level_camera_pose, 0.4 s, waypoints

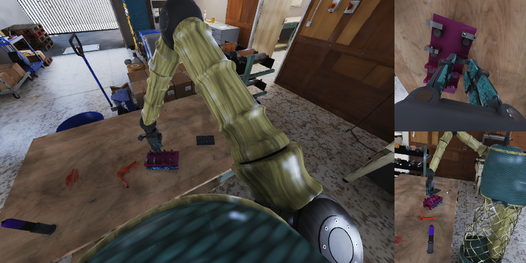R -264 714 519, 0 100 0, -2 0 100, 30. Base. Head -27 47. Camera 1610, 0 73 68, 100 0 0
R434679380500600500498500600030 B500500500 E500500

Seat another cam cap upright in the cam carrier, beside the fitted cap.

R434682380500600500498500600027
